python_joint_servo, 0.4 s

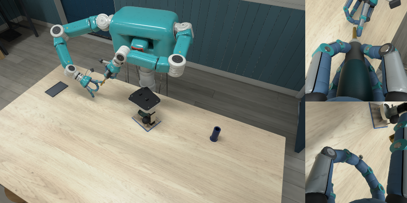R joints 44 75 -71 107 -41 40 168, 376 -225 120, 0 82 -57, 98 12 17, 0, tips 0 -4 111, 81 0 120, 0 6 111, -81 0 120. L joints 84 23 -66 100 -92 62 -19, 372 -118 277, -3 -57 -82, -34 -77 54, 22, tips 0 17 122, 20 0 123, 0 -19 123, -16 0 122. Torso joints 467. Base. Camera 1212 430 1079, -64 -21 -74, -29 96 -1
right.servo_j([0.770, 1.315, -1.242, 1.874, -0.717, 0.692, 2.937])
right.gripper.move(0.000)
right.move_thumb(0.000, -0.004, 0.111)
right.move_index(0.081, 0.000, 0.120)
right.move_middle(0.000, 0.006, 0.111)
right.move_ring(-0.081, 0.000, 0.120)
left.servo_j([1.473, 0.410, -1.149, 1.739, -1.609, 1.086, -0.334])
left.gripper.move(0.022)
left.move_thumb(0.000, 0.017, 0.122)
left.move_index(0.020, 0.000, 0.123)
left.move_middle(0.000, -0.019, 0.123)
left.move_ring(-0.016, 0.000, 0.122)
torso.move(0.467)
base.move(0.000, 0.000, 0.000)

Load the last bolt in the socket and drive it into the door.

right.servo_j([0.768, 1.315, -1.241, 1.873, -0.715, 0.692, 2.935])
right.move_thumb(0.000, 0.010, 0.098)
right.move_index(0.084, 0.000, 0.117)
right.move_middle(0.000, -0.015, 0.090)
right.move_ring(-0.085, 0.000, 0.117)
left.servo_j([1.450, 0.338, -1.195, 1.676, -1.664, 1.044, -0.337])
left.gripper.move(0.008)
left.move_thumb(0.001, -0.006, 0.108)
left.move_index(-0.014, 0.002, 0.100)
left.move_middle(0.005, 0.014, 0.100)
left.move_ring(0.012, 0.002, 0.103)
